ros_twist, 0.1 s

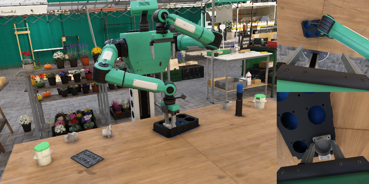R 562 -70 65, -1 -1 -100, 97 24 -1, 46. L 497 -64 443, 0 0 -100, 0 -100 0, 110. Base. Camera 1671 -598 600, -92 29 -27, 32 94 -7

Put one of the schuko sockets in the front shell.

right_twist: {linear: {x: -0.008, y: -0.005, z: -0.019}, angular: {x: 0.00, y: 0.00, z: 0.00}}
right_gripper: {position: 0.036}
left_twist: {linear: {x: 0.000, y: 0.000, z: 0.000}, angular: {x: 0.00, y: 0.00, z: 0.00}}
left_gripper: {position: 0.110}
cmd_vel: {linear: {x: 0.000, y: 0.000}, angular: {z: 0.00}}
